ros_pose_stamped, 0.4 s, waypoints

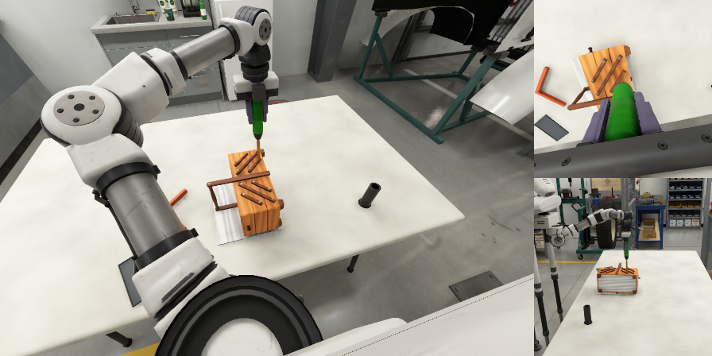R 764 -138 328, -1 0 -100, -2 -100 0, 33. Base. Head -16 49. Camera 245 -21 668, 63 -18 -76, -27 -96 0
pose: {position: {x: 0.7636, y: -0.1384, z: 0.3283}, orientation: {x: -1.000, y: 0.009, z: 0.003, w: 0.000}}
gripper: {position: 0.0325}
base: {forward: 0.0000, left: 0.0000, turn_left: 0.000}
head: {pan: -0.277, tilt: 0.857}

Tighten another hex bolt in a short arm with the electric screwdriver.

pose: {position: {x: 0.7645, y: -0.1386, z: 0.3323}, orientation: {x: -1.000, y: 0.009, z: 0.000, w: -0.001}}
gripper: {position: 0.0227}
base: {forward: 0.0000, left: -0.0001, turn_left: 0.000}
head: {pan: -0.276, tilt: 0.857}
